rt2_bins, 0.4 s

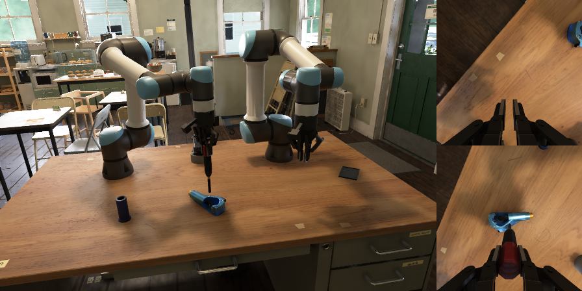R 433 3 240, 1 1 -100, -87 -50 -1, 27. L 554 334 231, 1 0 -100, -72 -69 -1, 12. Camera 1472 -83 659, -92 12 -37, 14 99 -4

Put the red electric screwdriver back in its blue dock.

0 132 96 159 127 127 113 254 128 128 128 128 128 128 219
